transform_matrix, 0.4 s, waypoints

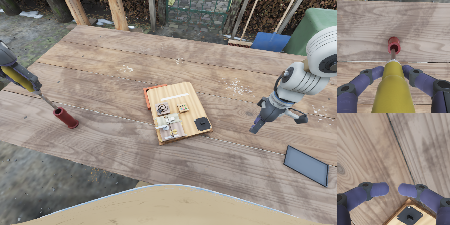R 339 -319 117, -1 0 -100, -77 64 0, 11, tips 0 -14 130, 0 13 131. L 409 444 255, -2 1 -100, 19 98 1, 22, tips 0 19 145, 0 -20 146. Base. Head 0 57. Camera 92 0 591, 54 0 -84, 0 -100 0
right matrix: -0.642 -0.767 -0.008 0.339 -0.767 0.642 -0.005 -0.319 0.009 0.003 -1.000 0.117; gripper: 0.011; thumb: 0.000 -0.014 0.130; index: 0.000 0.013 0.131
left matrix: -0.982 0.188 -0.019 0.409 0.188 0.982 0.014 0.444 0.022 0.011 -1.000 0.255; gripper: 0.022; thumb: 0.000 0.019 0.145; index: 0.000 -0.020 0.146
base: 0.000 0.000 0.000
head: -0.001 0.994

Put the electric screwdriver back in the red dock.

right matrix: -0.642 -0.767 -0.008 0.339 -0.767 0.642 -0.004 -0.319 0.008 0.004 -1.000 0.117; index: 0.000 0.013 0.130
left matrix: -0.983 0.180 -0.021 0.408 0.180 0.984 0.014 0.448 0.023 0.010 -1.000 0.200; gripper: 0.007; thumb: 0.000 -0.011 0.129; index: 0.000 0.023 0.120
